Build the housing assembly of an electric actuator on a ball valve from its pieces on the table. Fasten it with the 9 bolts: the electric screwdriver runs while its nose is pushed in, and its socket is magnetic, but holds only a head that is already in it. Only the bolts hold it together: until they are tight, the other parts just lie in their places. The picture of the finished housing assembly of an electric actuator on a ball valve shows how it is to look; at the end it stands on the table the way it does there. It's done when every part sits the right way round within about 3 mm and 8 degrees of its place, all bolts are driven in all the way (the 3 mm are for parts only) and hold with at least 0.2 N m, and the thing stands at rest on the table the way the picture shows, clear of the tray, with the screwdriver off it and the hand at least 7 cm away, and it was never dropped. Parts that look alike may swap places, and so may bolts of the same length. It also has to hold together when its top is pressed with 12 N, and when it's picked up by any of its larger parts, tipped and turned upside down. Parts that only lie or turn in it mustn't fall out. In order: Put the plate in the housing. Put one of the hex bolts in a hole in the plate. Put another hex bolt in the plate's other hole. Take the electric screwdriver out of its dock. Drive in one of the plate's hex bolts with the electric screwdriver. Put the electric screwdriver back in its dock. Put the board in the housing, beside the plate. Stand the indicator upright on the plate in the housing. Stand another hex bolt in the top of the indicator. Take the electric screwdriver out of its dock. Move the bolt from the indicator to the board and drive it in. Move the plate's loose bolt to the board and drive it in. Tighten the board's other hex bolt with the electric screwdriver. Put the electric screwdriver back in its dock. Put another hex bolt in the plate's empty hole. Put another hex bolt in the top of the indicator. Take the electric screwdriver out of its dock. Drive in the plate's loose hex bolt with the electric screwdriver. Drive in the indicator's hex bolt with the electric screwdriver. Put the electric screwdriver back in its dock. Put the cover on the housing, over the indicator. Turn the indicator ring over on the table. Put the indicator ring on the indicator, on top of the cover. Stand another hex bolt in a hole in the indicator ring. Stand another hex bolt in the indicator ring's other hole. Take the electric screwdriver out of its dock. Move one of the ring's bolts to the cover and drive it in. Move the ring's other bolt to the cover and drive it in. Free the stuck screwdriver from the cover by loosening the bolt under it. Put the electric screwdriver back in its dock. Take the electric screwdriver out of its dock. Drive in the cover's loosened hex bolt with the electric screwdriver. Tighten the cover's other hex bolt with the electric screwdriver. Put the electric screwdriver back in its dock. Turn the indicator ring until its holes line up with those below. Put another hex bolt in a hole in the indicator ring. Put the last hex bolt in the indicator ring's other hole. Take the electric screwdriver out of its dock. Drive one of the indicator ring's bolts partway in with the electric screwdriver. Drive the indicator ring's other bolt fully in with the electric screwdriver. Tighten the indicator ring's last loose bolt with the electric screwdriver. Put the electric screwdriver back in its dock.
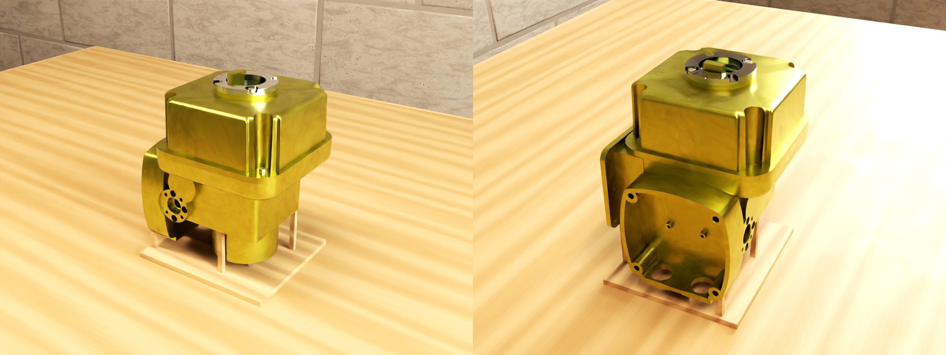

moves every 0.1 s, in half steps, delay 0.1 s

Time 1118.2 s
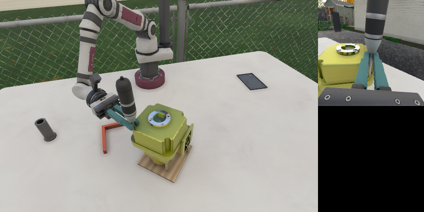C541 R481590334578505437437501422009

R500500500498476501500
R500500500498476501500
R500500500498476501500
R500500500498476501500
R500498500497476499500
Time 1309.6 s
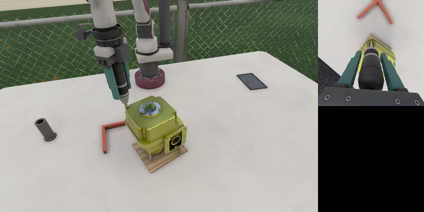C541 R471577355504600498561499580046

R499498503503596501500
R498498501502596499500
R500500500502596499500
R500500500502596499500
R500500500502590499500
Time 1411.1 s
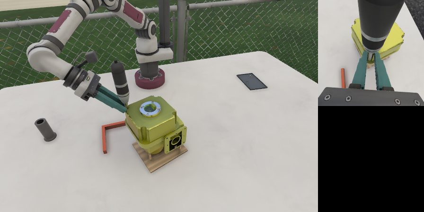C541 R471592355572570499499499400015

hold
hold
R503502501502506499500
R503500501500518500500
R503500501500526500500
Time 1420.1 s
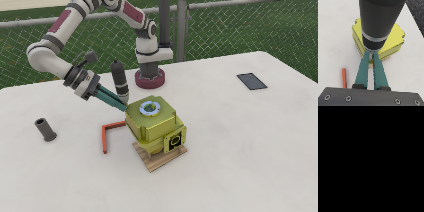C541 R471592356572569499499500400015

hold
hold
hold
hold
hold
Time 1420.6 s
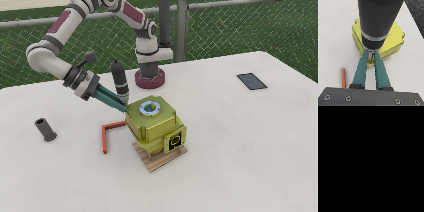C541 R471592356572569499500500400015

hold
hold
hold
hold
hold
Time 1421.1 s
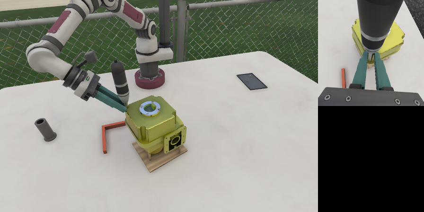C541 R471592356572569499500500400015

hold
hold
hold
hold
hold
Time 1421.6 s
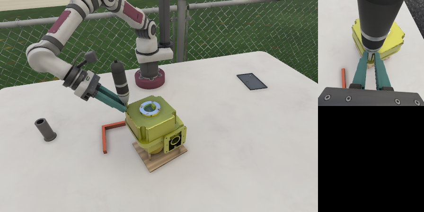C541 R471592356572569499500500400015

hold
hold
hold
hold
hold
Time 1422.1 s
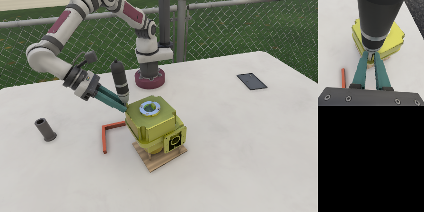C541 R471592356572569499499500400015

hold
hold
hold
hold
hold
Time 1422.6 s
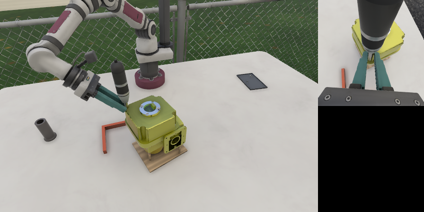C541 R471592356572569499499500400015

hold
hold
hold
hold
hold
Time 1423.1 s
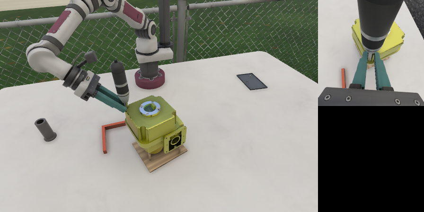C541 R471592356572569499499500400015

hold
hold
hold
hold
hold
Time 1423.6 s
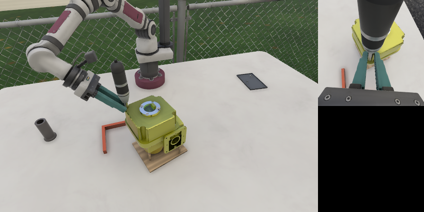C541 R471592356572569499499500400015

hold
hold
hold
hold
hold
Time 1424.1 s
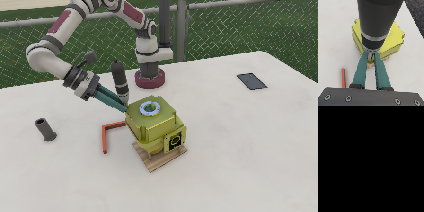C541 R471592356572569499499500400015

hold
hold
hold
hold
hold
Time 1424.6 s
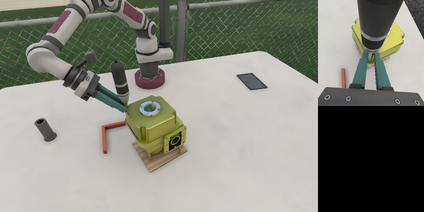C541 R471592356572569499499500400015

hold
hold
hold
hold
hold
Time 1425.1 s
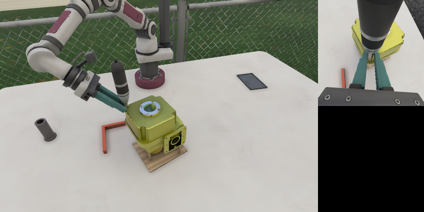C541 R471592356572569499499500400015

hold
hold
R500500500
R496496500
R487488500
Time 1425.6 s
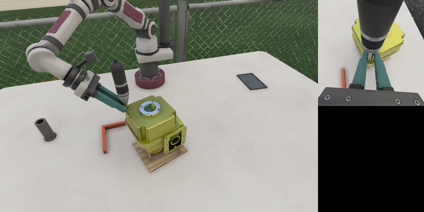C541 R470592356572569499500500400015

R478480501
R471472505496498502500
R466464509492494502540
R465458519481484503540
R467456531471472505540
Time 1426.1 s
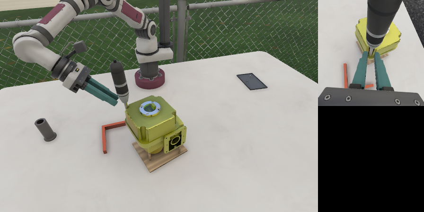C541 R463584358571570498505493400021

R476456547462462509535
R487458559456454515500
R507466567457454521500
R523474567463460529500
R539486563472468536500
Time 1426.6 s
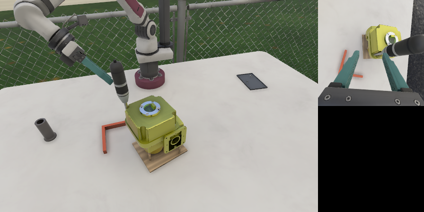C541 R461574372560580494542462417056

R548498558480472543500
R549508544486468546500
R540514528490460549500
R533512510493452547500
R526506493498444542500
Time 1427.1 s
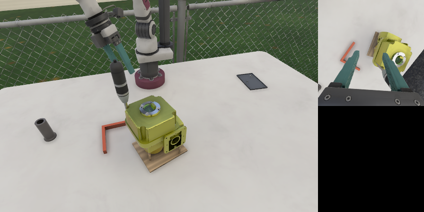C541 R472576382526597495578476442056

R518500479499444537500
R514498472500452530500
R511498469500466521500
R504498470499480512500
R500500475498490505500
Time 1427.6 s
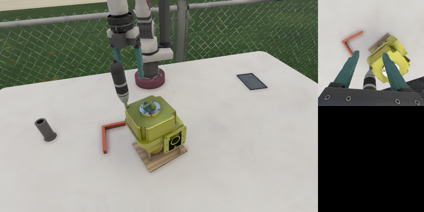C541 R476576375502600500597498475056

R498500479
R496500484
R496500488
hold
hold
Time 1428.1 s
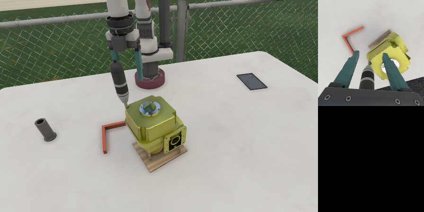C541 R475576372502600500597498477056

hold
hold
hold
hold
hold
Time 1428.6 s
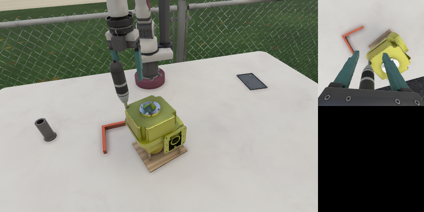C541 R475576372502600499597498477056

hold
hold
hold
hold
hold
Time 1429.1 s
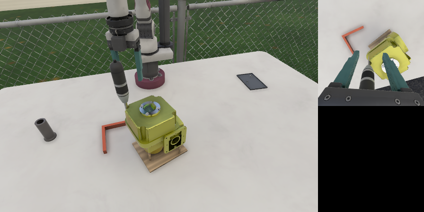C541 R475576372502600499597498477056

hold
R498498496
R497498495
R498500492
R497500490
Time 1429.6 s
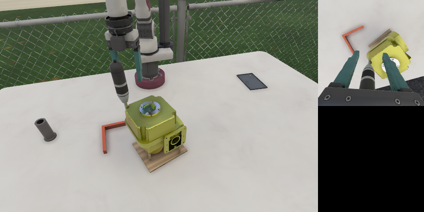C541 R475576371502600499597498477056

R498500488
R498500488
R498498488
R497498490
R496500488499500498500
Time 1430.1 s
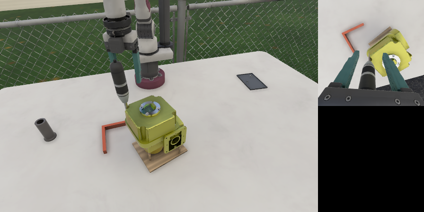C541 R474576368502600500597498477056

R496500488
R496500488
R496498488
R496500488
R496500488
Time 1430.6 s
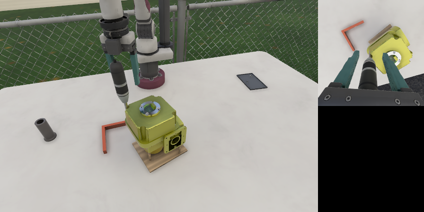C541 R473576365502600499597498477056

R498500488
R498500488
R496500488
R496500488
R496500488
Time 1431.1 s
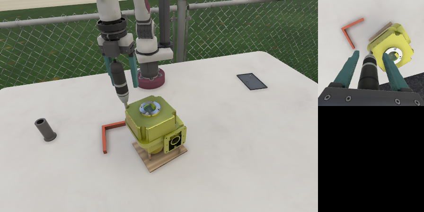C541 R472576362502600499597497477056

R496500488
R496500488
R498500488
R498500488
R498500488
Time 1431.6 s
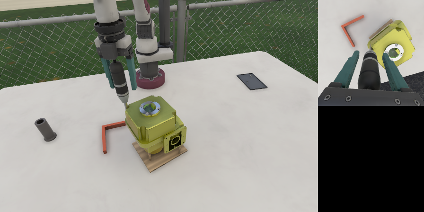C541 R471576358502600499597498477056

R497500490
R497502490500500500488
R498504492
R497504495
R499504498
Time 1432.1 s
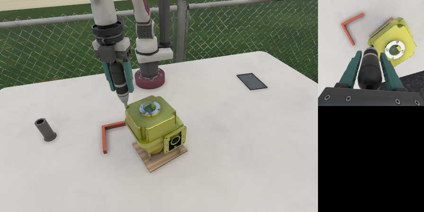C541 R471576356502600500597498477044

R500506500
R500506500
R500504500
R500504500
hold
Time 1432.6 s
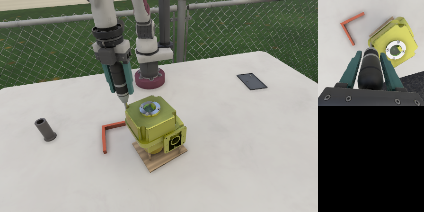C541 R471577356502600499597498477044

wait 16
R500500500500500500460
R500500500500500500460
R500500500500500500460
R500500500500500500460
R498500501
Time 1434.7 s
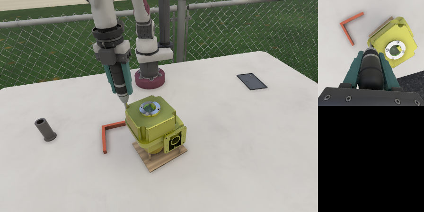C541 R471578356503600499597497477035

hold
hold
hold
hold
hold
